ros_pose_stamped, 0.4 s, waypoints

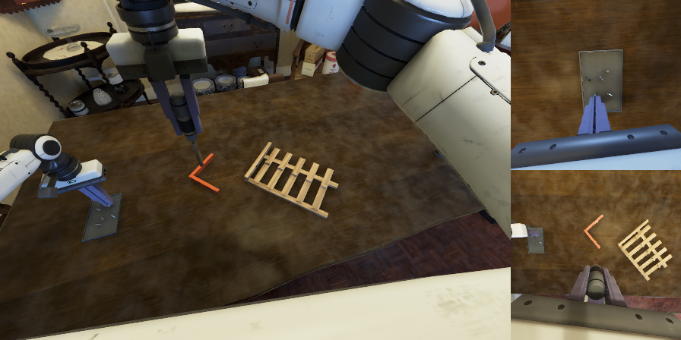R 479 91 328, 0 0 -100, 6 -100 0, 29. L 511 442 21, 1 0 -100, -27 96 0, 2. Base. Head -7 53. Camera 144 -9 595, 60 -8 -80, -13 -99 0
right_pose: {position: {x: 0.4788, y: 0.0907, z: 0.3277}, orientation: {x: 0.999, y: 0.032, z: -0.001, w: 0.000}}
right_gripper: {position: 0.0291}
left_pose: {position: {x: 0.5110, y: 0.4415, z: 0.0210}, orientation: {x: -0.136, y: 0.991, z: -0.001, w: 0.003}}
left_gripper: {position: 0.0017}
base: {forward: 0.0000, left: 0.0000, turn_left: 0.000}
head: {pan: -0.127, tilt: 0.920}

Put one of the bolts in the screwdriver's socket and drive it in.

right_pose: {position: {x: 0.4784, y: 0.0906, z: 0.3288}, orientation: {x: 0.999, y: 0.032, z: 0.000, w: 0.001}}
right_gripper: {position: 0.0000}
left_pose: {position: {x: 0.5068, y: 0.4060, z: 0.0710}, orientation: {x: -0.195, y: 0.978, z: -0.074, w: -0.027}}
left_gripper: {position: 0.0000}
base: {forward: 0.0001, left: 0.0000, turn_left: 0.000}
